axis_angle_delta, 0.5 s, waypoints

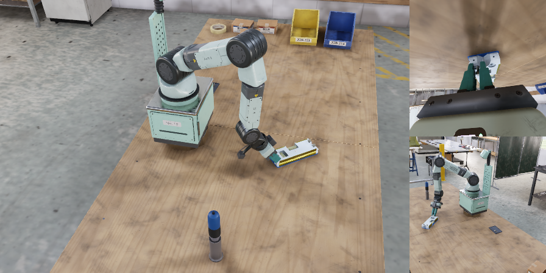R 405 -93 41, 44 36 -82, -63 78 1, 14. Camera 523 -1309 1183, -24 72 -65, 96 27 -5

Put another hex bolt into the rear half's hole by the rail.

position: 0.0 0.0 0.0; rotation: 0.04 0.78 0.63 0.1; gripper: 2.9
